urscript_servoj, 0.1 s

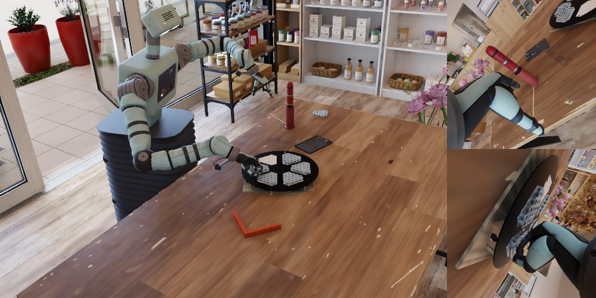R joints 31 47 -23 101 30 -53 -24, 628 -312 49, 69 -53 -49, 53 83 -15, 0, tips 15 34 90, 16 45 91, 5 37 57. L joints 56 82 -44 125 80 -76 74, 501 262 146, 0 1 -100, -98 17 0, 61, tips 13 11 103, 13 -89 104, 5 -37 62. Torso joints 184. Base. Camera 1039 -1771 1007, -31 82 -48, 95 32 -7
servoj([0.5467, 0.8241, -0.3995, 1.7579, 0.5228, -0.9248, -0.4255]) # right
rq_move(255) # right
set_thumb([0.015, 0.034, 0.090]) # right
set_index([0.016, 0.045, 0.091]) # right
set_middle([0.005, 0.037, 0.057]) # right
servoj([0.9762, 1.4395, -0.7615, 2.1873, 1.4004, -1.3318, 1.2904]) # left
rq_move(63) # left
set_thumb([0.013, 0.011, 0.103]) # left
set_index([0.013, -0.089, 0.104]) # left
set_middle([0.005, -0.037, 0.062]) # left
set_torso([0.184])
set_base([0.000, 0.000, 0.0000])

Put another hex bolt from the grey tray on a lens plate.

servoj([0.5473, 0.8219, -0.4013, 1.7510, 0.5189, -0.9176, -0.4283]) # right
rq_move(254) # right
set_thumb([0.015, 0.036, 0.089]) # right
set_index([0.016, 0.043, 0.090]) # right
set_thumb([0.013, 0.010, 0.103]) # left
set_base([0.000, 0.000, -0.0002])
